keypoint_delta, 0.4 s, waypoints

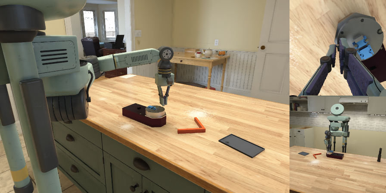R 95 353 963, 0 100 0, -97 0 -26, 6. Base. Camera 1222, 0 32 95, 100 1 0

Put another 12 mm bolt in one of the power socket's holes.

R498506501494500498505500501 B500500500
